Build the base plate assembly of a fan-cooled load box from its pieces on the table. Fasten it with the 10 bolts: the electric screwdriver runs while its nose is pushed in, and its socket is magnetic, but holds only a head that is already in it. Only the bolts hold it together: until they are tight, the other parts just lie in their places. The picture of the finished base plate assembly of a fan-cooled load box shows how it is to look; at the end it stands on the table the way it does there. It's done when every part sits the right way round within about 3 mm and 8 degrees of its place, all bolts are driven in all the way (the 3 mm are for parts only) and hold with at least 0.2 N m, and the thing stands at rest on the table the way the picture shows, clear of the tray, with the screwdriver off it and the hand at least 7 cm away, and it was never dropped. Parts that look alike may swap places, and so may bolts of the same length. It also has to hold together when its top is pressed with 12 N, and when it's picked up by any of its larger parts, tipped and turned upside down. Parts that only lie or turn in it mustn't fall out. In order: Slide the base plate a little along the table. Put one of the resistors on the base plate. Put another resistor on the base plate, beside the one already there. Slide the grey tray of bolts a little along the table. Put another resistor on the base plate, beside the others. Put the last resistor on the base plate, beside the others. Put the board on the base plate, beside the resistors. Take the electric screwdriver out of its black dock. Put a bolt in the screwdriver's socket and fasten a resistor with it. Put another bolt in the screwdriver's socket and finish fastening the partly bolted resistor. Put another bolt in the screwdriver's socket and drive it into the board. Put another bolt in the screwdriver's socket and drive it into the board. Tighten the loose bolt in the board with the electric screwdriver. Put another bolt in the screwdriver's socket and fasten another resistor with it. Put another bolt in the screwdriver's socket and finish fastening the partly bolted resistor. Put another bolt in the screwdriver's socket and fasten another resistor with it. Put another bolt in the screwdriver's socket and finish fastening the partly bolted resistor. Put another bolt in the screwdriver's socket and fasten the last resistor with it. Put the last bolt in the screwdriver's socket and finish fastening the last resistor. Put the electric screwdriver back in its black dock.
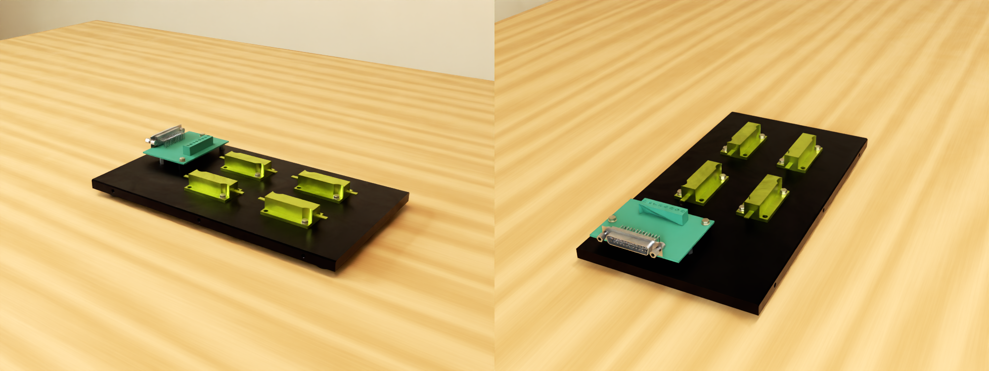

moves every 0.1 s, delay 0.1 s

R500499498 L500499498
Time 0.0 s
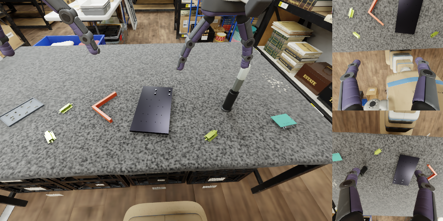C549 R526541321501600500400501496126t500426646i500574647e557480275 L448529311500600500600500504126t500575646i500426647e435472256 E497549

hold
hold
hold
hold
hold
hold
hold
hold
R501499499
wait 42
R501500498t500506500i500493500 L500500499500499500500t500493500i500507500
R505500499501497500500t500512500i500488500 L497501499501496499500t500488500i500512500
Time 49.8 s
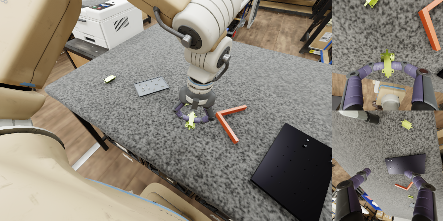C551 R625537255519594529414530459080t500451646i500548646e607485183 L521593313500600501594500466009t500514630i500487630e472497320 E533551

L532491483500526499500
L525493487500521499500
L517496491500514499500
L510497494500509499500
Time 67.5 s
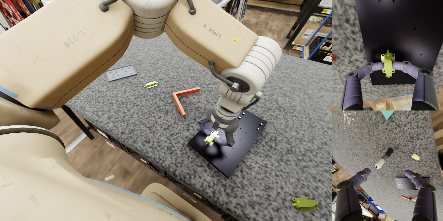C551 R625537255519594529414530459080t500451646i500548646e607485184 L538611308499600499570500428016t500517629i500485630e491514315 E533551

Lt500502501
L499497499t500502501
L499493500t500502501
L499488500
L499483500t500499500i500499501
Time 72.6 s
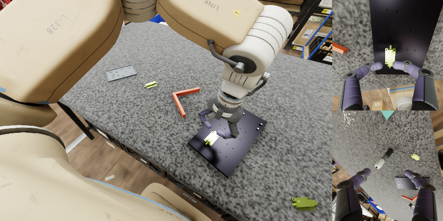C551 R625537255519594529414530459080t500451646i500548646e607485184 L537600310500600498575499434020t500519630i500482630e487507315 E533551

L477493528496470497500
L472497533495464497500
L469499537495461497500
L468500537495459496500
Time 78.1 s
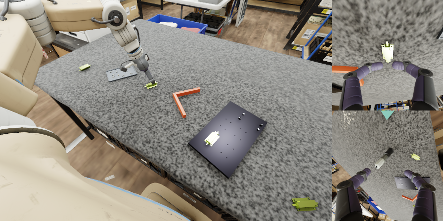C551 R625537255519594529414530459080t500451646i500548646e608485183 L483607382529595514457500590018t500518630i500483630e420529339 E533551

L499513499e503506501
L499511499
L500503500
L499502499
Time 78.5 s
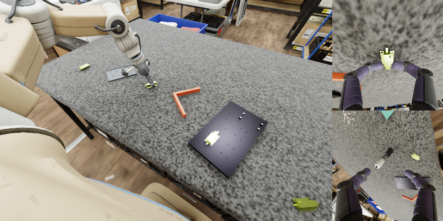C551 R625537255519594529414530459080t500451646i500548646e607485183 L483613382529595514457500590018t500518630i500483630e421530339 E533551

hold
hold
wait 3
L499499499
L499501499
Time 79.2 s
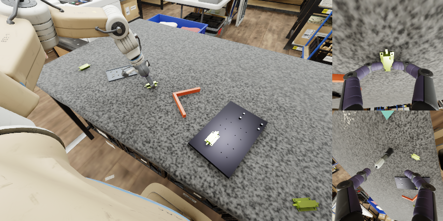C551 R625537255519594529414530459080t500451646i500548646e607485183 L483614382529595514457500590018t500518630i500483630e421531339 E533551

L500503499
L500504499
L500503499
L499498499
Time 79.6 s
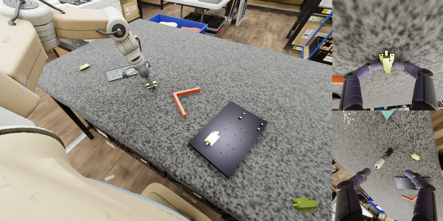C551 R625537255519594529414530459080t500451646i500548646e607485184 L483615382529595514457500590018t500517630i500483630e421532339 E533551

hold
L500498499
hold
hold
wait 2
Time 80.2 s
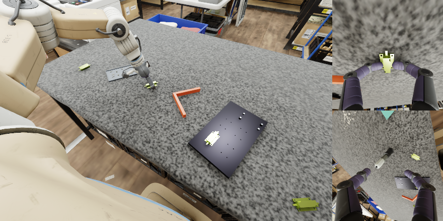C551 R625537255519594529414530459080t500451646i500548646e607485183 L483615382529595514457500590018t500518630i500483630e421532339 E533551

Lt500496500i500505500
hold
Lt500496500i500505500
Lt500497500i500499500
Lt500500499i500502498
Lt500499498i500506497
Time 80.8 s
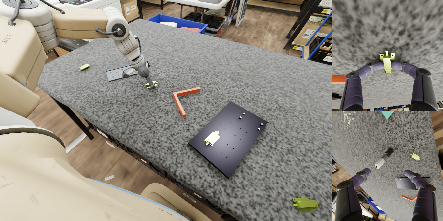C551 R625537255519594529414530459080t500451646i500548646e607485183 L483615382529595514457500590011t500514630i500486631e421532339 E533551

Lt500499498i500507497
Lt500497499
Lt500496498
hold
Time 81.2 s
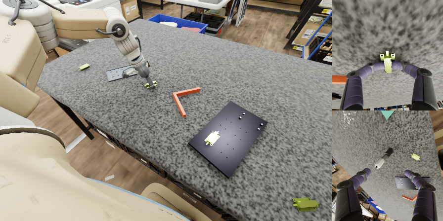C551 R625537255519594529414530459080t500451646i500548646e607485183 L483615382529595514457500590010t500515629i500488630e421532339 E533551

Li500505498
hold
hold
hold
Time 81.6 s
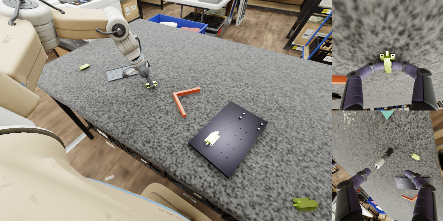C551 R625537255519594529414530459080t500451646i500548646e607485183 L483615382529595514457500590009t500514629i500488630e421532339 E533551

hold
Lt500497499
L500495498
L500491498
L499485499i500506498
L500480498t500496498
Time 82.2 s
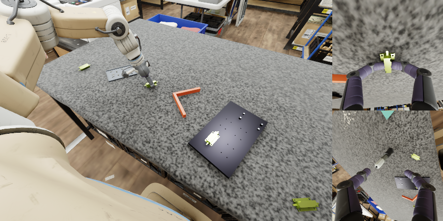C551 R625537255519594529414530459080t500451646i500548646e607485183 L483613382529595514457500590009t500514630i500488630e421531339 E533551

L503476495500499500500
L507475492
L514476487500498500500
L522480481500497500500i500506497
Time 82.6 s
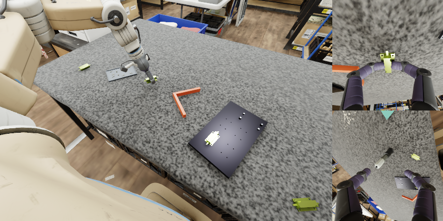C551 R625537255519594529414530459080t500451646i500548646e607485183 L484604380529594515456500590009t500514630i500488631e420527338 E533551

L530485476500496500500
L537488471500496500500
L540493468500496501500e532492504
L542496465500495500500
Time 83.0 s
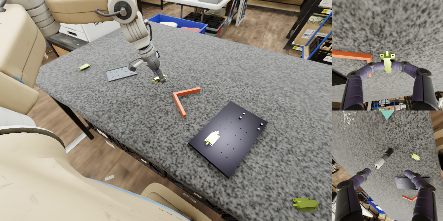C551 R625537255519594529414530459080t500451646i500548646e607485184 L496598371529594516451499587009t500514630i500488631e426524339 E533551

L542496465500495500500
L541494466499495500500
L541493466499495500500e544489496
L540492467500495499500e546483491
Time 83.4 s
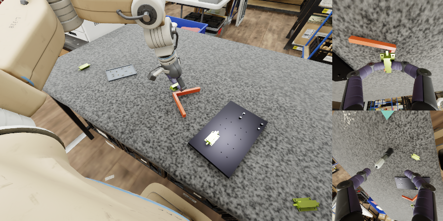C551 R625537255519594529414530459080t500451646i500548646e607485183 L514596356527595518445499584009t500514630i500488631e442521340 E533551

L542492467500495499500
L542494467500495500500
L542494466500495500500e551489478
L542493466500495499500
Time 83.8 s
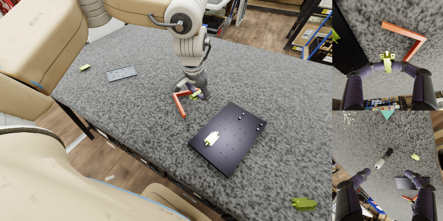C551 R625538255519594529414530459080t500451646i500548646e608486184 L532595343525595520439499579009t500514630i500488631e462517335 E533551

L539493466500495499500e545492471
L535494468500495499500
L530495475500496500500e534493471
L524495481500497500500
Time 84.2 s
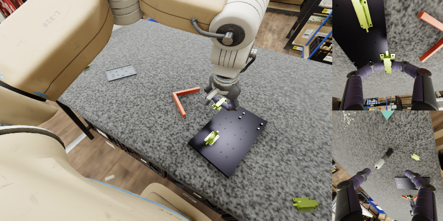C551 R625537255519594529414530459080t500451646i500548646e606485184 L549592329524595522433499574009t500514630i500488631e481511323 E533551

L515496487500498499500
L508498492
L503498497
hold
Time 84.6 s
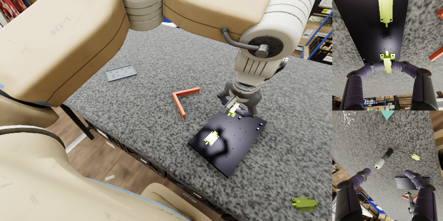C551 R625537255519594529414530459080t500451646i500548646e607485184 L557591323523595522430500572009t500514630i500488631e488511316 E533551

hold
hold
hold
Lt500497499 B501501501
B502505504
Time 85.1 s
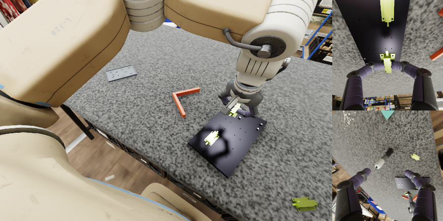C551 R625537255519594529414530459080t500451646i500548646e607485184 L557591322523595522431500572009t500514630i500488631e489511316 E533551

B502507505
hold
hold
Lt500496498
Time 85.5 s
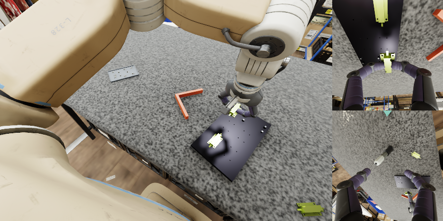C551 R625537255519594529414530459080t500451646i500548646e607485183 L557591322523595522431500572009t500514630i500488631e489511315 E533551

hold
hold
L498499500500499500500
hold
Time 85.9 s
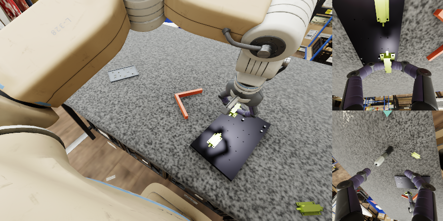C551 R625537255519594529414530459080t500451646i500548646e607485184 L557591322523595522431500572009t500514630i500488631e489511316 E533551

hold
L498498500
hold
hold
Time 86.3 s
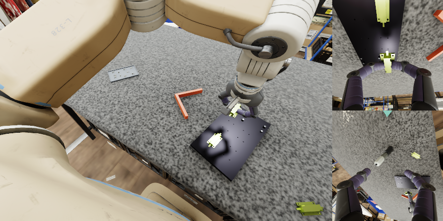C551 R625537255519594529414530459080t500451646i500548646e607485184 L557591322523595523430500571009t500514630i500488631e489511316 E533551

L499499499
hold
L499501499
L499504499
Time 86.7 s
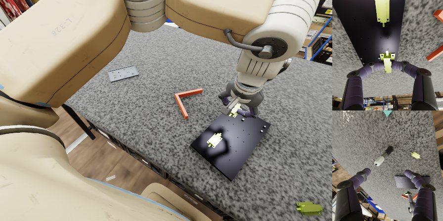C551 R625537255519594529414530459080t500451646i500548646e607485184 L557591322523595523430500571009t500514630i500488631e489511316 E533551

L500509499
L501514498500501500500
L501518498
L501521498501501499500
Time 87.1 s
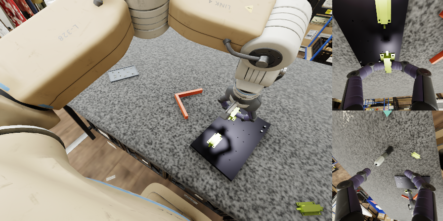C551 R625537255519594529414530459080t500451646i500548646e607485184 L558597322523595522431500572009t500514630i500488631e490513316 E533551

L501521498
L500518499
L499513500
L498508500
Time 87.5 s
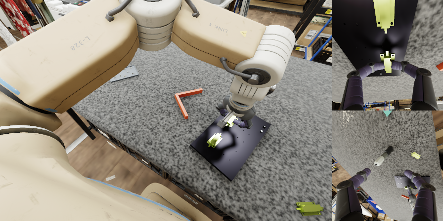C551 R625537255519594529414530459080t500451646i500548646e607485184 L559605321523594523431499572009t500514630i500488631e492519316 E533551

L498503499
L498500499
hold
hold
hold
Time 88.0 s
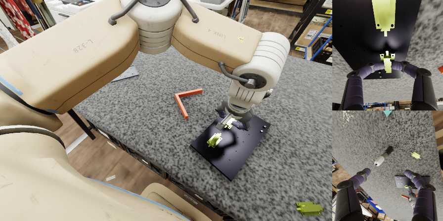C551 R625537255519594529414530459080t500451646i500548646e607485184 L559607321524594523431500572009t500514630i500488631e492521317 E533551

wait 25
Li500506496
hold
hold
Li500506497
hold
hold
hold
hold
hold
hold
hold
hold
hold
hold
L498500499
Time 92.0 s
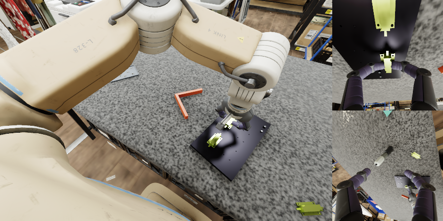C551 R625537255519594529414530459080t500451646i500548646e607485184 L559607321524594523431500572009t500514630i500488630e492521317 E533551

L498501498
L498502498500501500500
L498503497
L498503498
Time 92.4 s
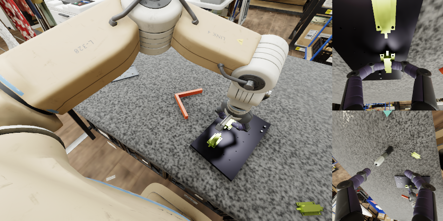C551 R625537255519594529414530459080t500451646i500548646e607485184 L558608321524594523432499573009t500514630i500488630e492521317 E533551

L499502499
L499500499
hold
hold
hold
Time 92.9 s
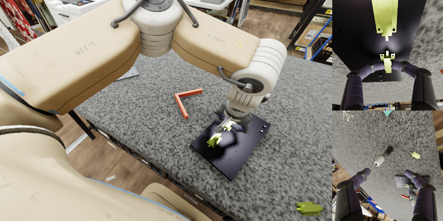C551 R625537255519594529414530459080t500451646i500548646e607485184 L558609320524594523432499573009t500514630i500488630e493522317 E533551

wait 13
Li500505498
hold
hold
Li500506497
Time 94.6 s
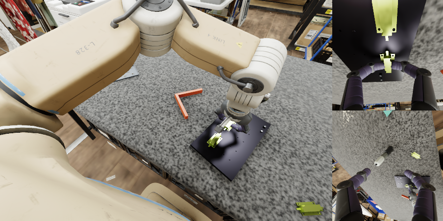C551 R625537255519594529414530459080t500451646i500548646e607485184 L558609320524594523432499573009t500514630i500488631e493522317 E533551

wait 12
L499499500500501500500
L499500500
hold
L498500500
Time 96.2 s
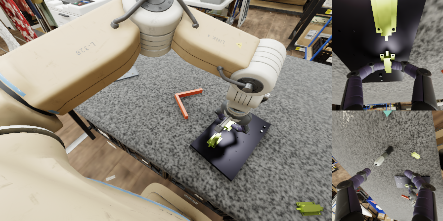C551 R625537255519594529414530459080t500451646i500548646e607485184 L559610320524595522432499574009t500514630i500488630e493522317 E533551

L498501500
L498502500
L499502500
L499502499
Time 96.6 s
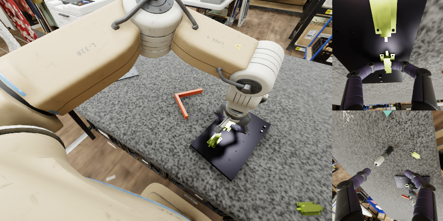C551 R625537255519594529414530459080t500451646i500548646e607485184 L558611321524594523432499574009t500514630i500488630e493523317 E533551

L498498500
L498498500
hold
Li500506497
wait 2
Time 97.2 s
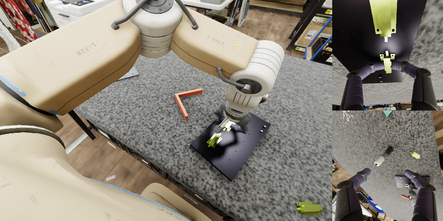C551 R625537255519594529414530459080t500451646i500548646e607485184 L558611321524595522432499574008t500513630i500488630e493523317 E533551

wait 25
Lt500498499i500504498
Lt500499500i500501500
Lt500502500i500498500
Lt500504500i500496500
L499499499t500505500i500495500
Lt500504500
Li500497500
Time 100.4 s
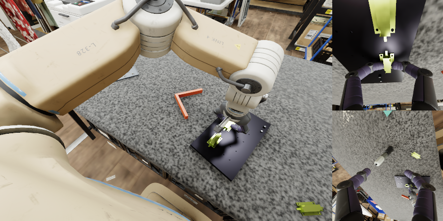C551 R625537255519594529414530459080t500451646i500548646e607485184 L558611321524594523432499574015t500517630i500485630e493523317 E533551

hold
L498498499i500498500
L499495500i500499500
L499490500
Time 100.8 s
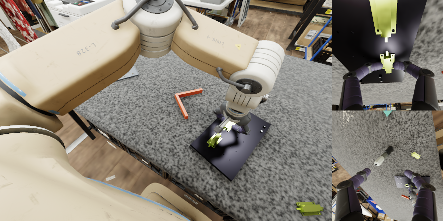C551 R625537255519594529414530459080t500451646i500548646e607485184 L558610320524595523432499574020t500519630i500482630e493523317 E533551

L499485499
L499482499
L499485499
L499490499
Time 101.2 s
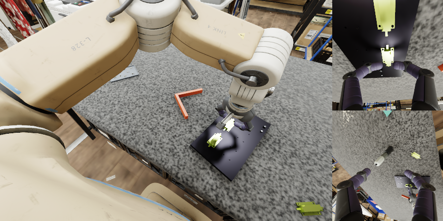C551 R625537255519594529414530459080t500451646i500548646e607485184 L559605320524594523432499574020t500519630i500482630e492520317 E533551

hold
hold
hold
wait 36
L499501500500499499500
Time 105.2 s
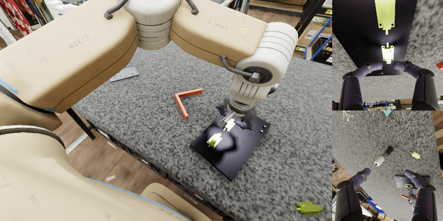C551 R625537255519594529414530459080t500451646i500548646e607485184 L559603320524595523432499574020t500519630i500482630e492519317 E533551

L498504501
L497507500499499499500
L498508500
L498508500
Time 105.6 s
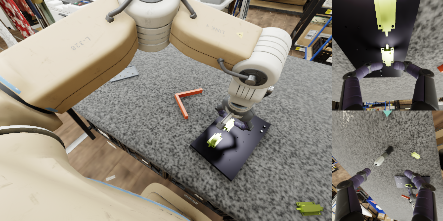C551 R625537255519594529414530459080t500451646i500548646e607485184 L558606320524594522431501573020t500519630i500482630e492520317 E533551

L498507500
L498505500
L498502500
hold
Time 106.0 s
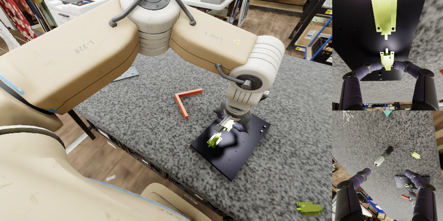C551 R625537255519594529414530459080t500451646i500548646e607485184 L558609321524594522431501573020t500519630i500482630e492522318 E533551

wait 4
L499499500
L499500500
L499502499
L499503499
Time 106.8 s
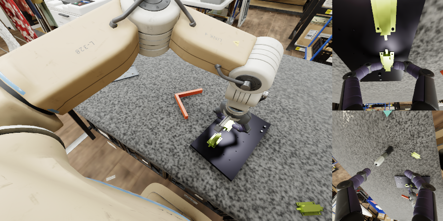C551 R625537255519594529414530459080t500451646i500548646e607485184 L558609321524594522431501573020t500519630i500482630e492523318 E533551

L499503499
L498502500
L499498500
L499498499t500500501i500500501
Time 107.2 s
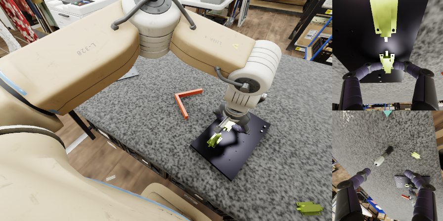C551 R625537255519594529414530459080t500451646i500548646e607485184 L558611321525594522431501573020t500518629i500482630e492524318 E533551

hold
hold
L498499500
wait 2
Lt500495500i500505500
hold
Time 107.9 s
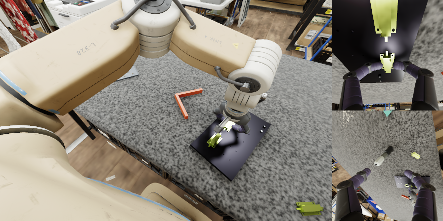C551 R625537255519594529414530459080t500451646i500548646e607485184 L558610321525594522431501573019t500518630i500482631e492524318 E533551

Lt500501500i500505500
Li500502500
Lt500500499i500503498
Lt500496498i500506497
